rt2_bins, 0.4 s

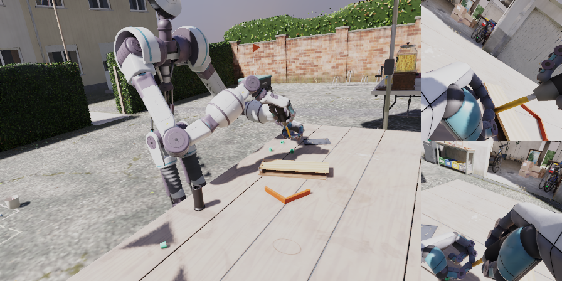R 556 213 987, 1 37 -93, 98 17 8, 25, tips 22 35 152, 33 80 154, 9 82 153. L 571 258 870, 11 -92 -37, -99 -13 2, 0, tips 23 -51 133, 28 -66 136, 9 -55 82. Base. Camera 1133 -1066 1352, -61 73 -31, 78 61 -11

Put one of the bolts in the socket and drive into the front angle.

0 128 128 128 128 128 128 232 128 128 128 128 128 128 128 128 128 129 129 123 128 128 128 254 127 129 128 128 127 128 128 128 130 128 128 128
